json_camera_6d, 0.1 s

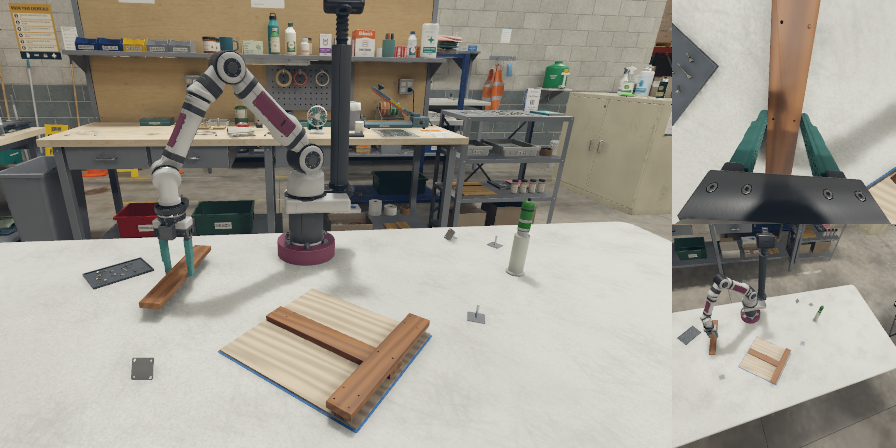R -391 115 1005, -2 93 37, 100 4 -7, 46. Camera 1278, 2 -93 -36
{"arm": {"position": [-0.391, 0.115, 1.005], "rotation": [0.080, -0.366, 0.927, 0.997, 0.044, -0.069], "gripper": 0.046}}

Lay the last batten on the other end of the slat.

{"arm": {"position": [-0.358, 0.119, 0.975], "rotation": [0.149, -0.370, 0.917, 0.989, 0.060, -0.137], "gripper": 0.036}}
